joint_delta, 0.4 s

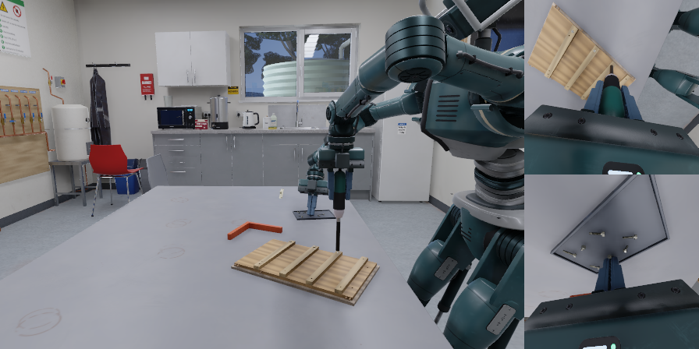R joints 71 64 -108 94 -77 39 125, 434 -283 22, 13 42 -90, -96 29 0, 2. L joints 104 29 -114 112 -84 70 -10, 391 86 184, 0 0 -100, -100 1 0, 30. Torso joints 417. Base. Camera 529 948 404, 7 -98 -19, -100 -7 -1

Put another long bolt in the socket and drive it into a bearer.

R497497501494504499494508 L490501495497492490497470 B500500500
